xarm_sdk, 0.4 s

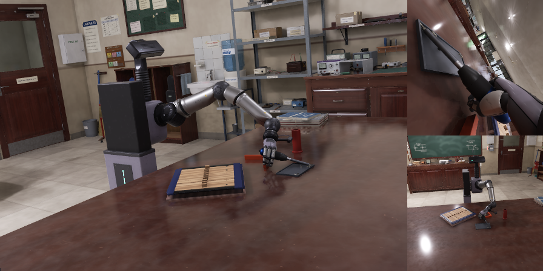R 9 -713 17, -39 3 -92, -81 -48 33, 0, tips 13 41 102, 18 48 103, 4 35 103, -10 46 101. Base. Camera -1496 -1586 526, 76 61 -20, 60 -79 -11
arm.set_servo_cartesian([9.3, -712.7, 17.3, 160.3, 11.9, -63.9])
arm.set_gripper_position(0)
arm.move_thumb(13.1, 40.6, 102.0)
arm.move_index(18.2, 47.8, 102.8)
arm.move_middle(3.5, 34.9, 102.7)
arm.move_ring(-9.8, 45.7, 101.0)
base.move(0.0, 0.0, 0.0)

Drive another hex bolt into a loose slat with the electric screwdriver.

arm.set_servo_cartesian([21.3, -707.3, 18.0, 160.3, 11.9, -68.6])
arm.move_thumb(12.2, 50.3, 98.2)
arm.move_index(17.4, 41.0, 100.3)
arm.move_middle(3.5, 35.0, 103.7)
arm.move_ring(-9.7, 45.6, 100.9)
base.move(-0.1, 0.0, 0.0)
